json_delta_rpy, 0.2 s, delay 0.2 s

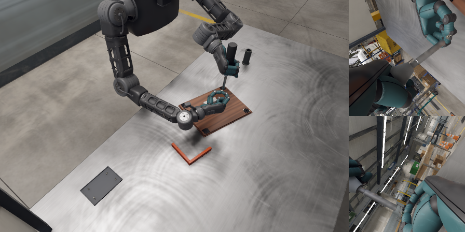R 537 -62 183, -30 92 24, 95 31 2, 0, tips 19 39 106, 20 51 108, 7 45 62, -10 43 56. L 596 -38 320, 82 53 -22, -45 83 33, 0, tips 37 -65 102, 20 -35 72, 6 -34 71, -9 -30 68. Base. Camera 936 -801 962, -45 47 -76, 72 69 0

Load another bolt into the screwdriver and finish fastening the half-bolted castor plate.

{"left": {"position": {"x": -0.9, "y": 1.9, "z": 0.5}, "rotation": {"roll": 0.0, "pitch": -0.1, "yaw": 1.3}}}
